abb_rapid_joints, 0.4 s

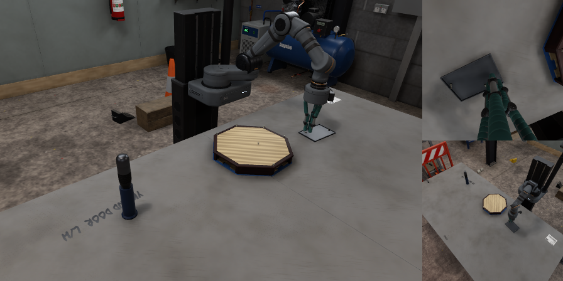R joints -56 56 34 95 -16 60 -28, 543 128 33, 0 -1 -100, 20 -98 1, 11. Torso joints 610. Base. Camera 1183 -1043 715, -63 58 -52, 66 75 4
MoveAbsJ [-55.9,56.0,33.9,94.6,-16.3,60.0,-27.5], vmax, fine, tool0;
g_MoveTo 11.2;
Set_torso [609.9];
Set_base [0.0,0.0,0.0];

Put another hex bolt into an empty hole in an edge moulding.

MoveAbsJ [-57.6,57.7,34.2,97.3,-15.2,56.5,-26.4], vmax, fine, tool0;
